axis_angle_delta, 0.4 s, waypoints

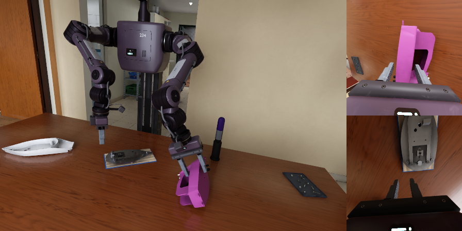R 505 15 82, 1 -1 -100, 79 62 0, 30. L 581 455 86, -5 45 -89, 7 -89 -46, 57. Base. Camera 1187 507 493, -92 -23 -32, -27 96 8

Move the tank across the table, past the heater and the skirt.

right position: 0.0 0.0 0.0
left position: -0.1 0.0 0.0; rotation: -0.83 0.51 -0.22 0.2; gripper: 3.0
base: 0.0 0.0 0.0
